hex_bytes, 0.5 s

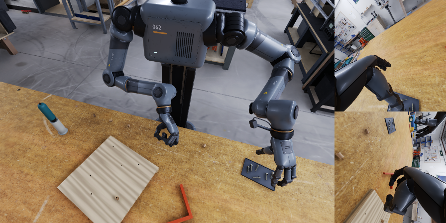R -10 638 359, -46 76 -46, 81 14 -57, 13, tips 17 26 107, 26 67 109, 6 43 75, -13 41 66. L 381 591 237, 0 100 0, -19 0 98, 96, tips 17 13 122, 29 -106 123, 6 -107 125, -18 -107 121. Base. Camera 1542, 1 76 65, 100 -2 0

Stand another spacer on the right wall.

D1D82D7EB5F2970AAFDCF800800800800800800800800800800800800800800800800800800000800800800800800800800800800800800800800800800
